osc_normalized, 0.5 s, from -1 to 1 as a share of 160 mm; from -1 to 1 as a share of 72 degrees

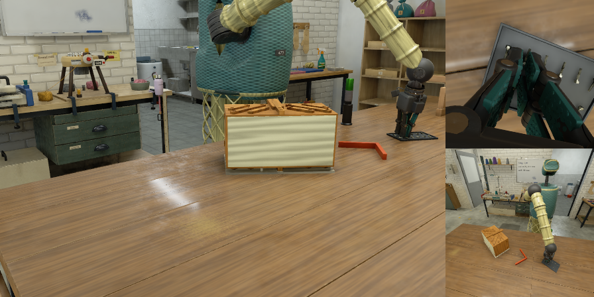R 756 119 25, -19 8 -98, 36 93 0, 7. Base. Camera 1552 -1230 387, -79 54 -29, 56 83 -1

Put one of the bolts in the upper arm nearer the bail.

[0.003, -0.006, 0.083, 0.002, 0.003, 0.000, 1.00, 0.000, 0.000, 0.000]
